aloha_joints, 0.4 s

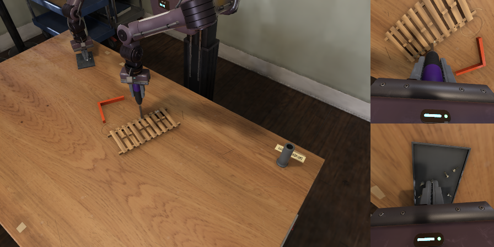R joints 50 93 -96 95 -46 -5 -156, 268 -547 16, -2 -6 -100, 93 -38 0, 2. L joints 107 17 -120 106 -62 9 28, 421 44 172, 1 0 -100, 51 -86 0, 31. Torso joints 768. Base. Camera 994 727 964, -53 -40 -75, -61 79 1
[1.872, 0.290, -2.093, 1.853, -1.080, 0.152, 0.489, 0.28, 0.875, 1.624, -1.669, 1.661, -0.801, -0.089, -2.731, 0.01, 0.768, 0.000, 0.000, 0.000]

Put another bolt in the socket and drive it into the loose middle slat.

[1.864, 0.289, -2.098, 1.849, -1.076, 0.145, 0.486, 0.00, 0.895, 1.657, -1.634, 1.716, -0.858, -0.091, -2.713, 0.00, 0.767, 0.000, 0.000, 0.000]
